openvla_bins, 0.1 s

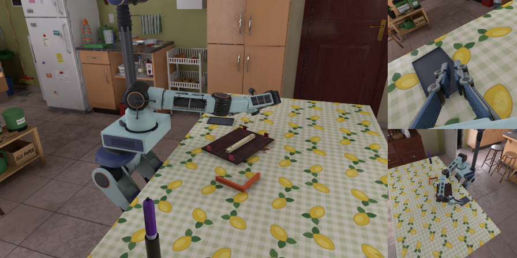R 220 -92 1737, -66 23 71, 63 -35 70, 10. Base. Camera 726, -3 -90 -43

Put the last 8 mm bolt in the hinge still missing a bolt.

128 129 129 128 128 128 18 128 128 128
